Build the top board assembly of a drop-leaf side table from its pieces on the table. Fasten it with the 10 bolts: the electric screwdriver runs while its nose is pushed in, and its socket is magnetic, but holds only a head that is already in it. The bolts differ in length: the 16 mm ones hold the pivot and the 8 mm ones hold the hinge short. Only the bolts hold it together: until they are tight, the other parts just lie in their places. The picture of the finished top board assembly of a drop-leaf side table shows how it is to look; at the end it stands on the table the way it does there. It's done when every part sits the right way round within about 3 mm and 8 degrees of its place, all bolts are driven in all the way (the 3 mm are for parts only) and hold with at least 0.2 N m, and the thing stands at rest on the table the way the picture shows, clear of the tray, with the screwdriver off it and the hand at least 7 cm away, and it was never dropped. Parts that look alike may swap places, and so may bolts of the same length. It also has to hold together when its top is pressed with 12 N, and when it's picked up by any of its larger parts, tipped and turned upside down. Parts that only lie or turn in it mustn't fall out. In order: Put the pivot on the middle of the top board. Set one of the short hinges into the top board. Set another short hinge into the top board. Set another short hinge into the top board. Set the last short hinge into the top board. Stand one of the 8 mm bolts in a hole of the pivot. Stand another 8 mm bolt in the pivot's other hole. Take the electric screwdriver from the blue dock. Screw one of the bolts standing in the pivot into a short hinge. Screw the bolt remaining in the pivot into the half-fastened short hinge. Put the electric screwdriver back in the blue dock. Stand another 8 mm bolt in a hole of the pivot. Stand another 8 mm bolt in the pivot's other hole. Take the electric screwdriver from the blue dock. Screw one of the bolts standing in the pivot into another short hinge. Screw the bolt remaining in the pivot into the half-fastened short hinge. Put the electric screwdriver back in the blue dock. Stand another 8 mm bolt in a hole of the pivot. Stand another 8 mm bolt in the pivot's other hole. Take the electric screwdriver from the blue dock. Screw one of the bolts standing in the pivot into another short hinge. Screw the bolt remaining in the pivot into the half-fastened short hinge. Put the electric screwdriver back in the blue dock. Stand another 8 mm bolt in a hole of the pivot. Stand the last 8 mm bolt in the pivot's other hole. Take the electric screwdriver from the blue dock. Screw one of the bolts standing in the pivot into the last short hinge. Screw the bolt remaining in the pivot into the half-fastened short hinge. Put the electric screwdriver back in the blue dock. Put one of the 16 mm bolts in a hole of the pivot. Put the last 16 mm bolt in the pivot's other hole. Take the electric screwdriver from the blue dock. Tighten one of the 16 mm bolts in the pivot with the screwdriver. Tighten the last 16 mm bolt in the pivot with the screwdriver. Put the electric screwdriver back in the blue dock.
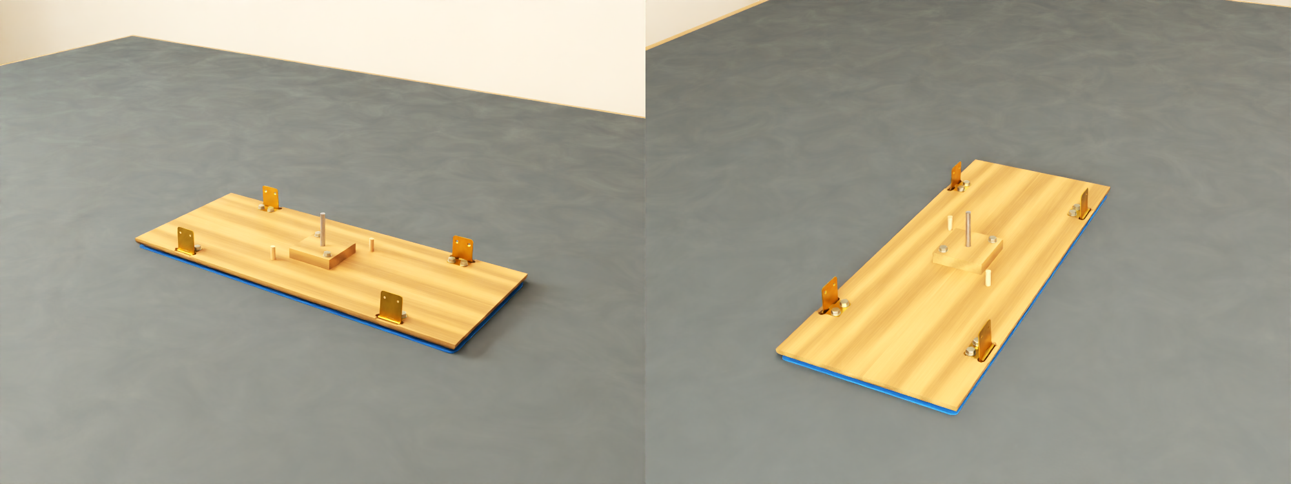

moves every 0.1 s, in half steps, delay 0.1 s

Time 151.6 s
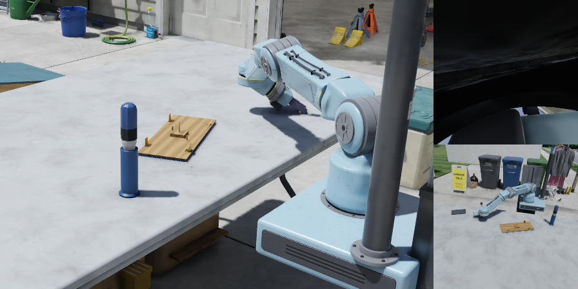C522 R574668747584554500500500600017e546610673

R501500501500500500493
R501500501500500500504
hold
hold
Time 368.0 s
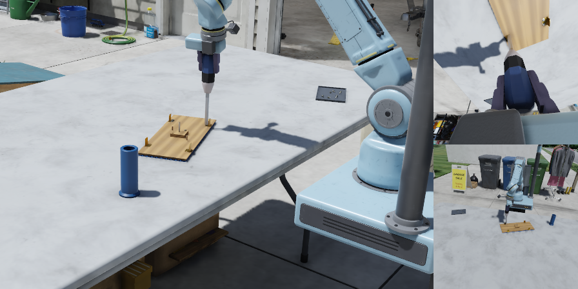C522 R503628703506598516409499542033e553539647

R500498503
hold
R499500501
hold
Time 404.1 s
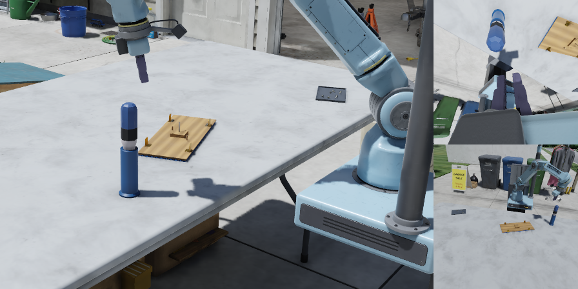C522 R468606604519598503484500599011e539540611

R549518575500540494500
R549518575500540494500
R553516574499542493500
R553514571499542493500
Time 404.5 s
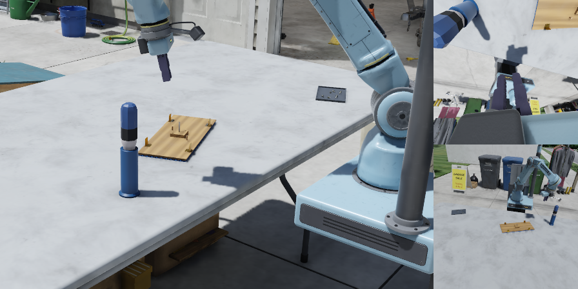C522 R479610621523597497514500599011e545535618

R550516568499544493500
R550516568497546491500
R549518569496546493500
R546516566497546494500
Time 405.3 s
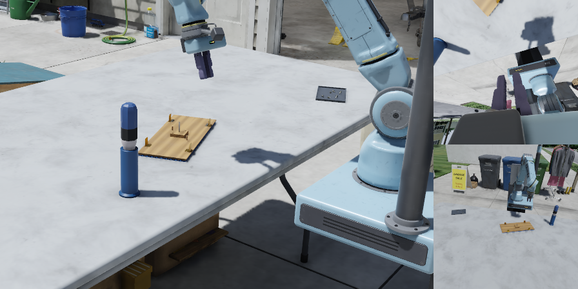C522 R498616648523594476572500570011e553532629

R541516563493548496500
R543516563493548496500
R544516561494548497500
R542516559493548498500
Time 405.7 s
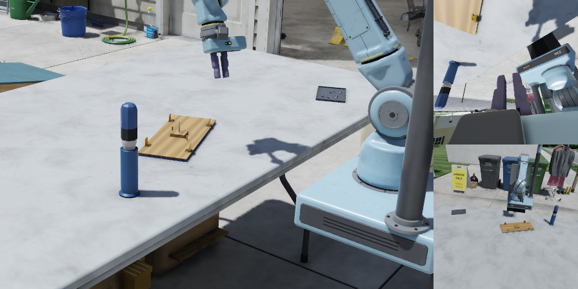C522 R507620661516592464592500540011e555533636

R542516559493546498500
R539516559493548498500
R537512559493548501500
R539514562493548501500
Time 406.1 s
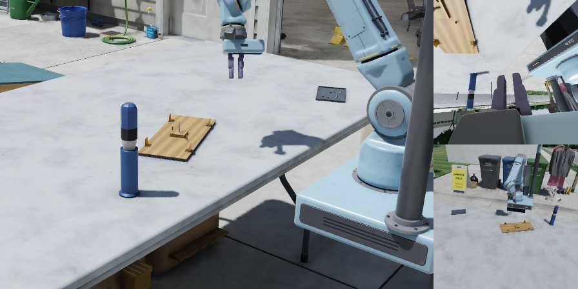C522 R517624676500590456600500499011e559534645

R541514558493548501500
R541514555493548501500
R542514556493548504500
R544514558493550504500
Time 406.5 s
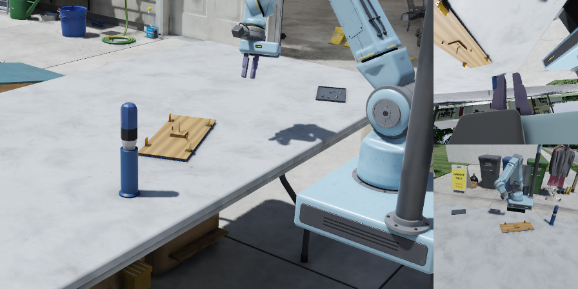C522 R524626687484587454595500468011e562535651

R545514556493550504500
R544514555496548504500
R542512556496548504500
R542512556494548505500
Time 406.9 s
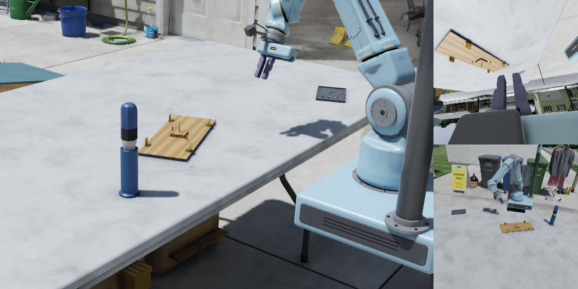C522 R534629700465584459576500435011e566537658

R541514552496548507500
R542516554497548506500
R544516555497548506500e509512524
R541516558497550508500
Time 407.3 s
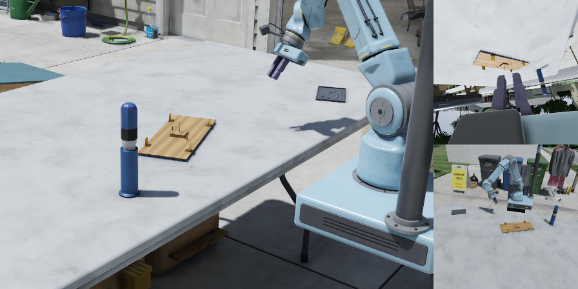C522 R544633714447581474544500410011e571540665

R539514559500550508500
R539512559500548508500
R541512558498548507500
R545512559500550506500
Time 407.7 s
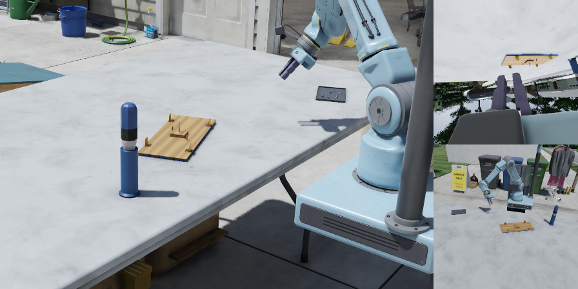C522 R553636727436577495507500400011e573543670

R545510559501548507500
R546512561503550509500
R546512561504550507500
R546512558504548507500
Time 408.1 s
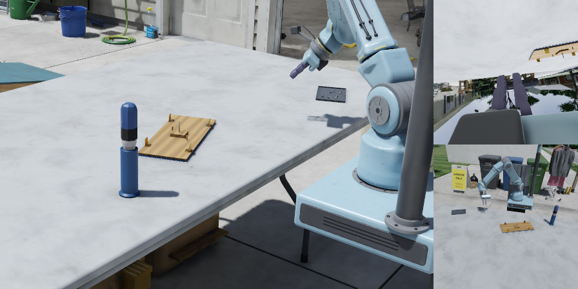C522 R561638738434574517475500403011e574545674

R544514558504546507500
R546518561505548506500
R545520562504548504500
R548520565504548504500e478536523
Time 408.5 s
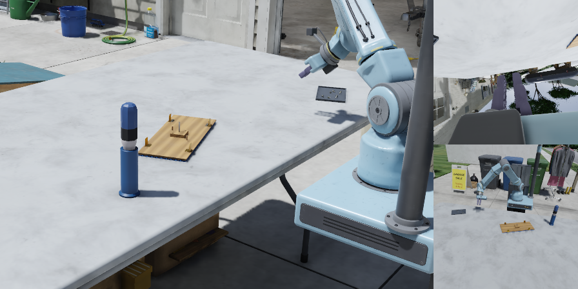C522 R571641751441569542442500418011e574549678

R549518569507548504500
R548520571507546504500
R546520572507544504500
R546520572507544502500
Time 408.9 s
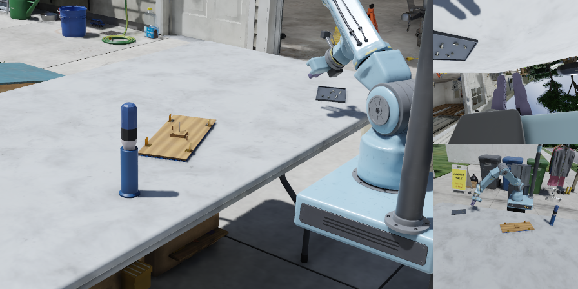C522 R583646768460565564415499448011e569561685

R549518569507542502500
R550520568507540502500
R549524566506538500500
R546528564506534500500
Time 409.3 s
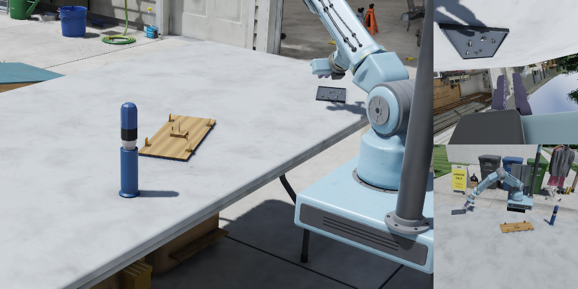C522 R594651784481562576403499476011e567572692

R541530558506528500500
R531534542504524499500
R516544523504520499500
R507544510503514500500
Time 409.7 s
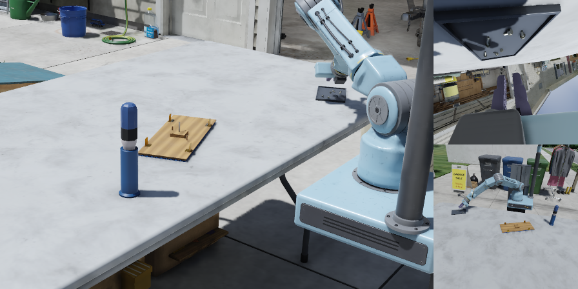C522 R603658795498559581400500497011e567584697

R498536504501506499500
R499522501501502499500
hold
hold
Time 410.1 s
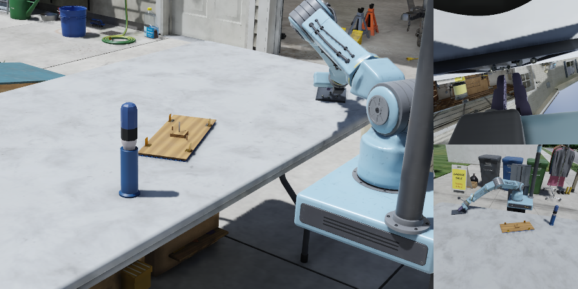C522 R603664796502558581400500502011e565589698

hold
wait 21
R499502501
R498504510500498500500
R497506517500494500500
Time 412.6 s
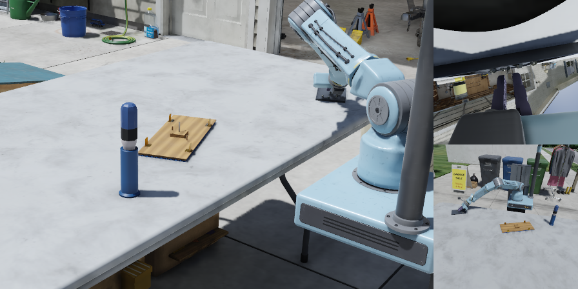C522 R603665796502558581400500502011e565589698

R498508516500492500500
R497508511500494500500
hold
hold
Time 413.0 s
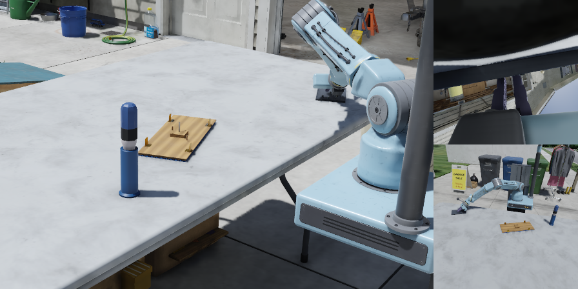C522 R602666799498558581400500497011e568591700

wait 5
R500502500
R501506499
R503510497
R503510497
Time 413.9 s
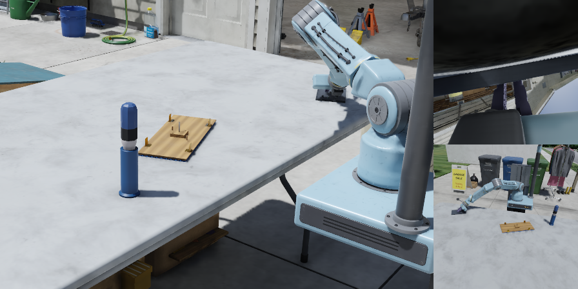C522 R602667799498558581400500497011e568591700

R503510497
R500500500
hold
hold
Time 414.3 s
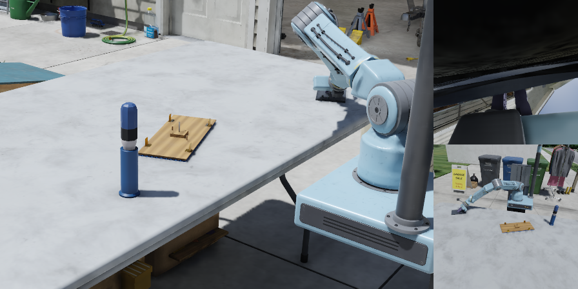C522 R602668799498558582400500497011e568592700

hold
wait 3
R500500500500500500489
hold
hold
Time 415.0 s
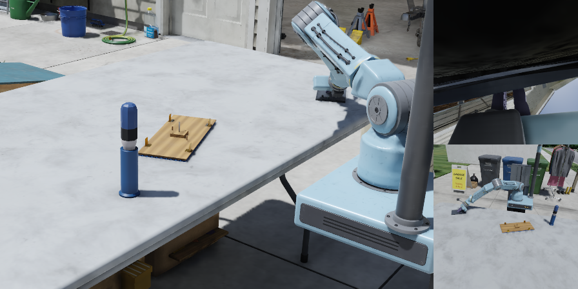C522 R603668799498558581400500498007e568592700

hold
hold
hold
hold
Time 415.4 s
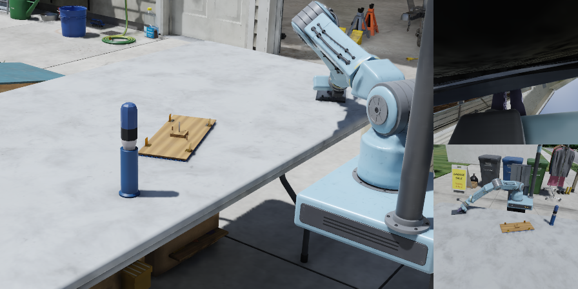C522 R603668799498558581400500497006e568592700

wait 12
R500498500
R500480500
R499456499
R488438490494496500500
R471430478489492500500
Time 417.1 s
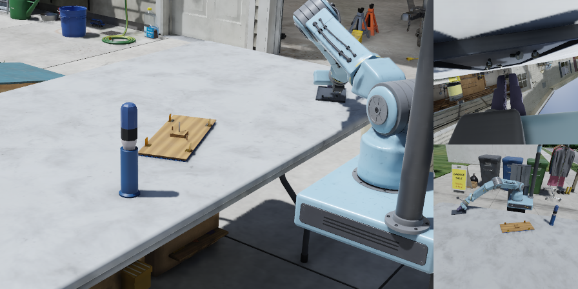C522 R601659798497559581400500496006e569584698

R452442460486488500500
R436468444484486498500
R427486434483486500500
R427494431482486498500
